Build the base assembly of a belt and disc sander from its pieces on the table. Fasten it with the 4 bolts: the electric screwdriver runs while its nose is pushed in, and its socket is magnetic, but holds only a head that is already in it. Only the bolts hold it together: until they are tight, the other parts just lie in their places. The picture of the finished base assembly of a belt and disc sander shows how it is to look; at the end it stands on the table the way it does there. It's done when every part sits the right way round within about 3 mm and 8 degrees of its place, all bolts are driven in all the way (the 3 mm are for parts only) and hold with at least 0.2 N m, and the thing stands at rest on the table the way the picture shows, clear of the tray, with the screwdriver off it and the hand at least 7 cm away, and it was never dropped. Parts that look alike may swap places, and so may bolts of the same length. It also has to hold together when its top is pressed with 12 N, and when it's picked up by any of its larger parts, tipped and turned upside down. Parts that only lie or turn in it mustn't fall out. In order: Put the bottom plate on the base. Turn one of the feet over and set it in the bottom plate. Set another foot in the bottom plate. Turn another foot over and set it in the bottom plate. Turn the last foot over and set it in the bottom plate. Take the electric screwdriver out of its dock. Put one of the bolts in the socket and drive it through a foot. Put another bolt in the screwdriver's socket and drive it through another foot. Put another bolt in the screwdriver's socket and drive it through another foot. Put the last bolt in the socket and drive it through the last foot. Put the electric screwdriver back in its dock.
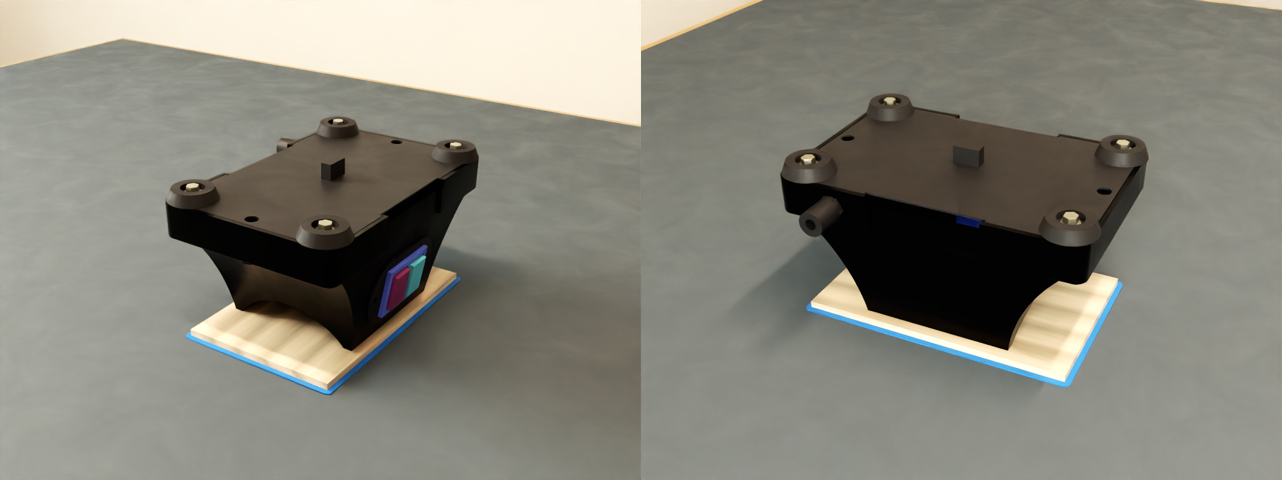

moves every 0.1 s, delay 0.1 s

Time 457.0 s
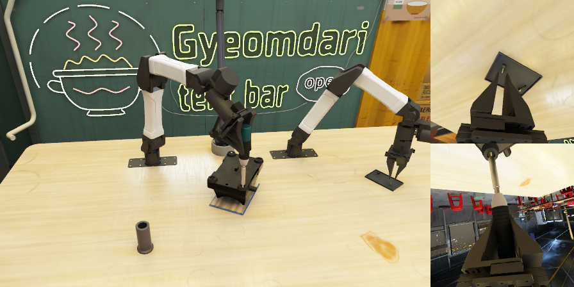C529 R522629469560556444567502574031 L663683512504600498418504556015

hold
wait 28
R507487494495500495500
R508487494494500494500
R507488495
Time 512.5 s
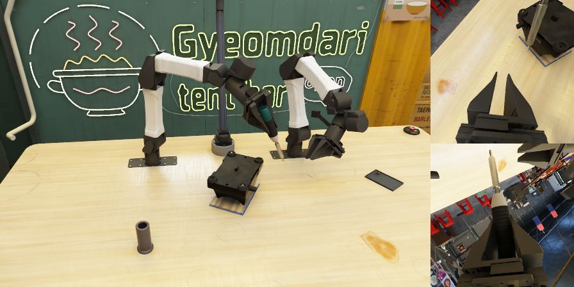C529 R544621494567540438574469559031 L580652495452565441450534579021

R494496538483461519500 L562525513505491475500
R494497540483461518500 L562525514508493476500
R494498537485464515500 L561525516511495478500
R495499532486468512500 L561525518513496480500
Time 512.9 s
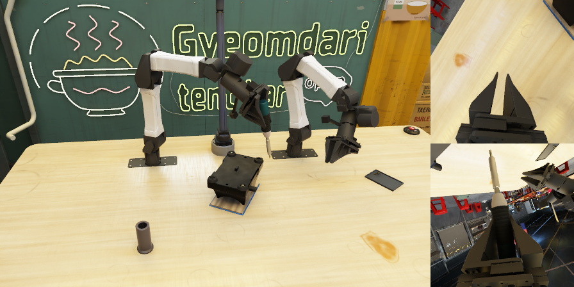C529 R541621505577547457553491584031 L599658498474576441449541575018

R496498524489476508500 L560525521515498481500
R498497516492483504500 L559526524516499483500
R499496509 L558527527517501484500
L557527529518503485500
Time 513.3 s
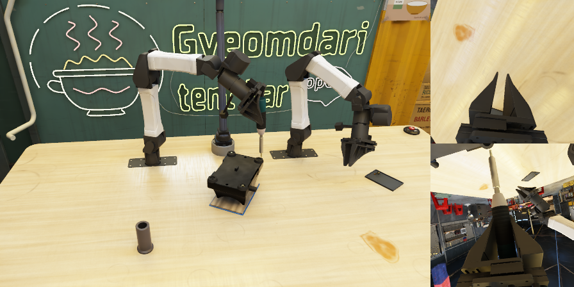C529 R539623510580551468537500593031 L615663502487585449450539577018

R502493502 L556527531519505487500
L556526533520506488500
R504491500498498497500 L555527535521508489500
R504491500 L553526538522510490500
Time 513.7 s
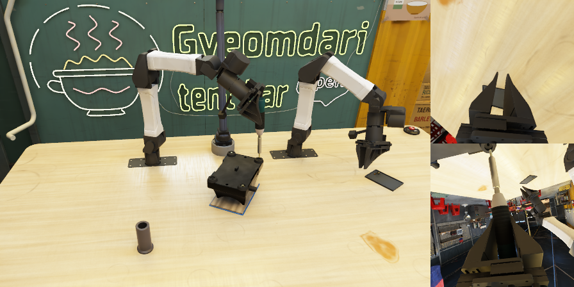C529 R539623511580552470535502594031 L635671510498594465455530584018

L551526540522512491500
L548525542522513493500
L542524540522514494500
L534521537520515495500
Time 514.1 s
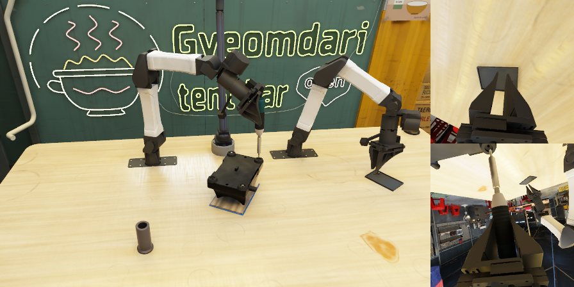C529 R538624511580552470534502594031 L651678520503599483464517592018

L525516531517513497500
L516511525513511498500
L509507518
L503504512506505500500
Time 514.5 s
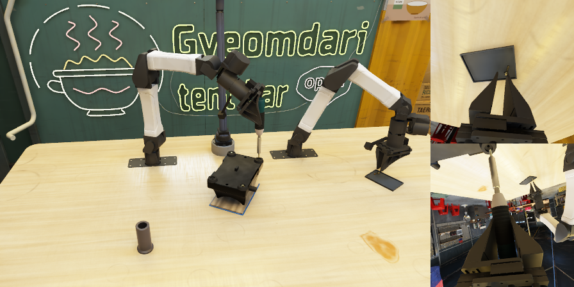C529 R538624511580552470534502594031 L657682527505600496473505596018

L501502507
hold
hold
hold
hold
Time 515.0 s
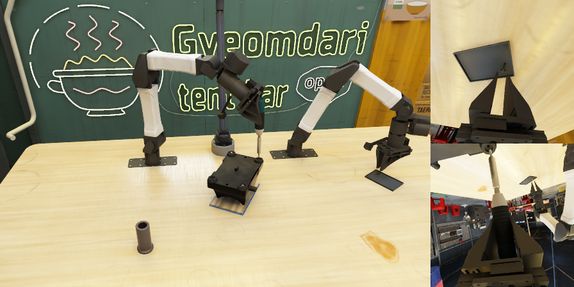C529 R538624511580552470534502594031 L658683528505600498475503597018

hold
hold
hold
hold
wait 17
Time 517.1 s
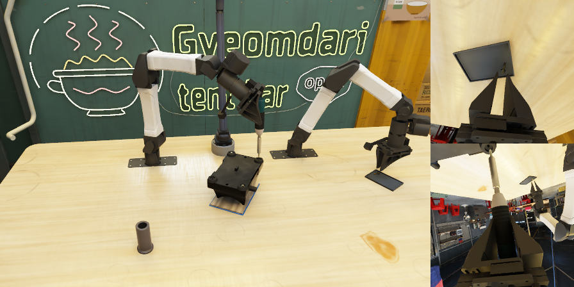C529 R538624511580552470534502594031 L658683528505600498475503597018

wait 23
R505491499
R506492497
R507493495498500496500
R509494493498501496500
R510495492498501497500
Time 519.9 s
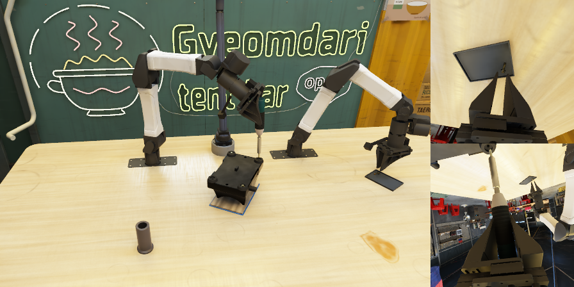C529 R539624510579553470535502594031 L658683528505600498475503597018

R510495492
R508493493498501496500
hold
hold
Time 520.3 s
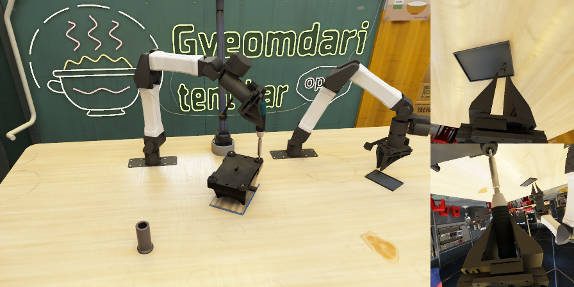C529 R539626510578554469535502594031 L658683528505600498475503597018

R507490496
hold
hold
hold
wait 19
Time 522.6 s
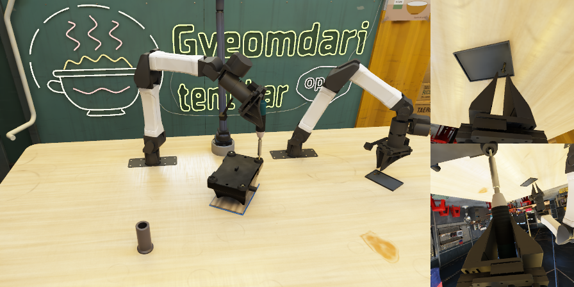C529 R539626510578554469535502594031 L658683528505600498475503597018

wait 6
R506490497
hold
R506491497
R507491497
R508491497
R508491496
R509491496
R510492496
R510492495
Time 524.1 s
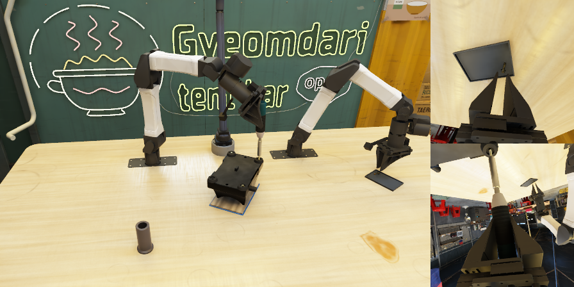C529 R539626510578554470535502594031 L658683528505600498475503597018

R510491495
R510490495
hold
hold
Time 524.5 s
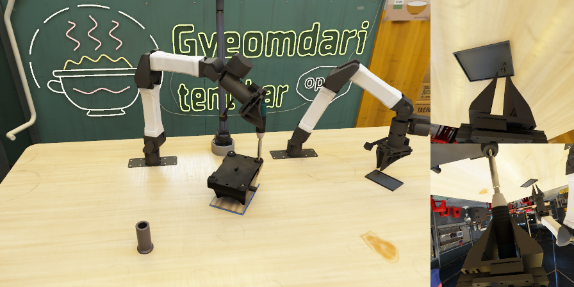C529 R540627510578555470535502594031 L658683528505600498475503597018

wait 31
R508489495
R507488496
R506488496
R504487497
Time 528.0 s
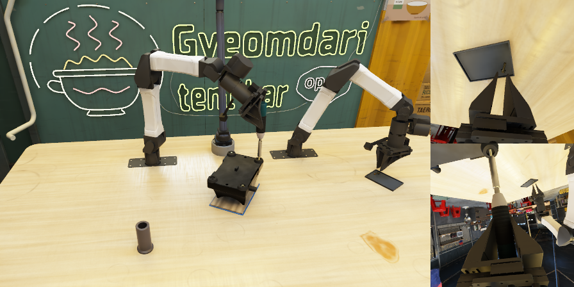C529 R540627510578555470535502594031 L658683528505600498475503597018

R505487497
R506488497
R508489496
R509490496
hold
R509490495
R509490495
hold
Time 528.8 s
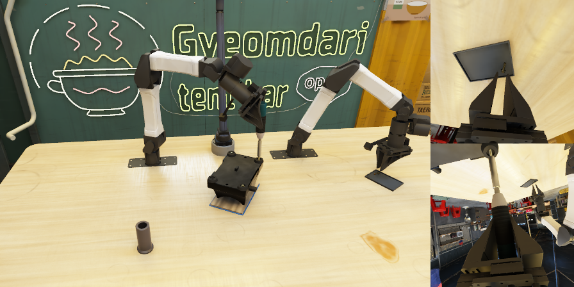C529 R540627510578555470535502594031 L658683528505600498475503597018

hold
hold
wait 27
R508490496
hold
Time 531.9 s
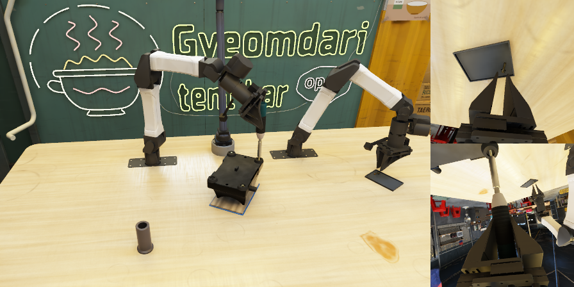C529 R540627510578555470535502594031 L658683528505600498475503597018

hold
hold
R508488496
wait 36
R508488497
hold
hold
hold
hold
hold
hold
hold
hold
hold
hold
hold
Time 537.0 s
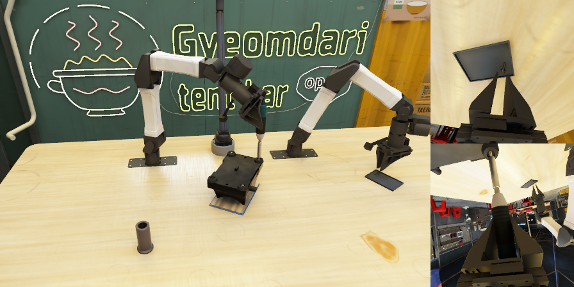C529 R540628510578555470535502594031 L658683528505600498475503597018

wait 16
R508488496
hold
hold
hold
hold
hold
hold
hold
R507488496
R505487496
R505486497
hold
R506486498
R506488498
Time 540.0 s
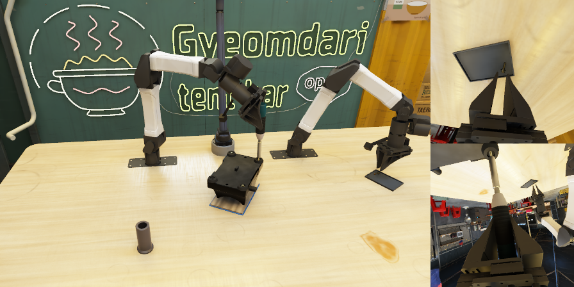C529 R539627510578555470535502594031 L658683528505600498475503597018

hold
R507489496
R508490495
R509491495
R509492496
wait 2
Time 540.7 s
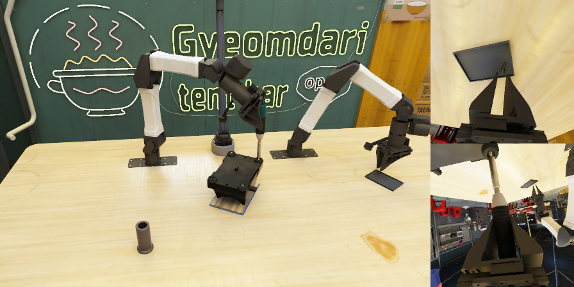C529 R539628510578555469535502594031 L658683528505600498475503597018

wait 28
R508488496
R509487496497501493500
R509487497
R508488497
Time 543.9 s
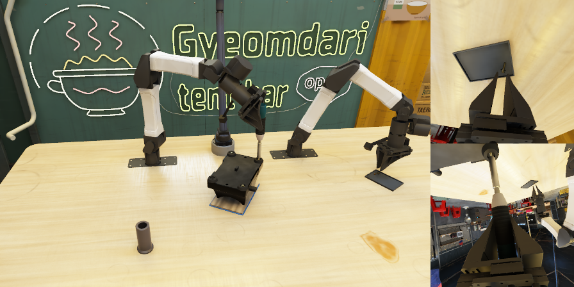C529 R540628510578555469535502594031 L658683528505600498475503597018

R508488497
hold
R504493498499501496500
R498502500501501501500
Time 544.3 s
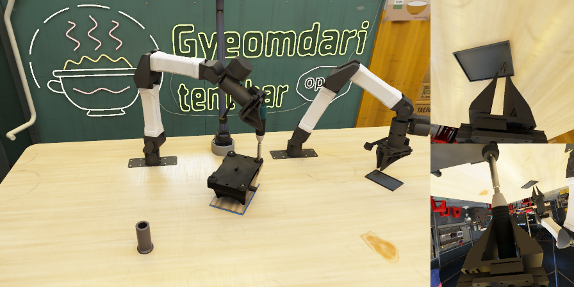C529 R540629510578555469535502594031 L658683528505600498475503597018

R492512502502501506500
R486521504504501510500
R484523504504501511500
R484523504505501511500
R484523505
hold
R484522506504500511500
R484522506
R484522506
R484523506
